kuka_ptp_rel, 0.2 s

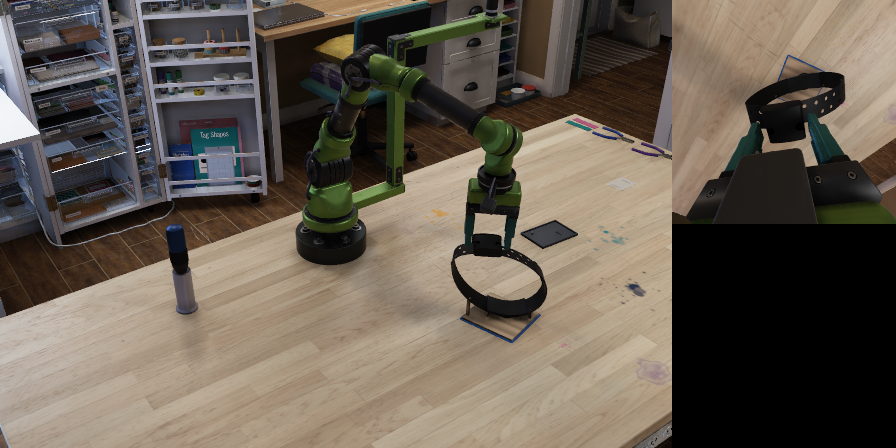R joints 5 24 22 86 -34 89 -147, 425 87 961, -6 1 -100, 67 74 -3, 64. Camera 1307 -844 1757, -72 47 -52, 56 83 -3

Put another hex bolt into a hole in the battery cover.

PTP_REL {A1 -0.09, A2 -0.96, A3 0.53, A4 -1.24, A5 -0.21, A6 2.02, A7 -1.77}
GRIP(24.5)
